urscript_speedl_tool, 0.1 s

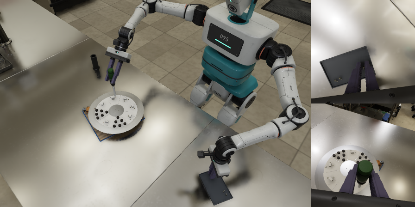R -232 831 879, -33 71 -63, -89 0 46, 30. L 276 1000 429, 0 100 0, -15 0 99, 11. Base. Camera 1025, 1 76 65, 100 -1 0

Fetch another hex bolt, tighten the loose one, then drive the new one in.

speedl(in_tool([0.000, 0.000, 0.000, 0.00, 0.00, 0.00]), a=5) # right
rq_move(254) # right
speedl(in_tool([-0.009, -0.001, 0.021, 0.00, 0.00, 0.00]), a=5) # left
rq_move(233) # left
set_base([0.000, 0.000, 0.00])
